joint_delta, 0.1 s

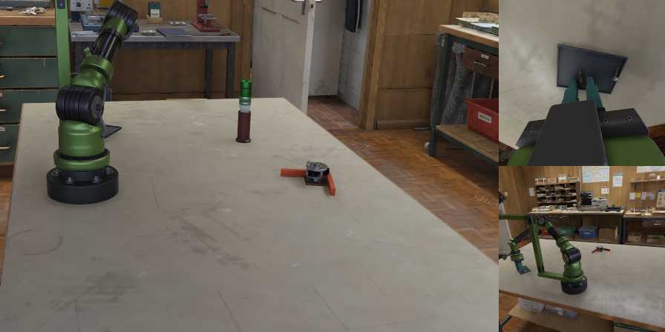R joints -59 53 37 81 -53 68 96, 65 499 21, -1 -1 -100, -18 -98 1, 19. Camera -49 -1558 633, 27 90 -34, 96 -27 5

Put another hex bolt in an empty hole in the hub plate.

R511509519500478506509500
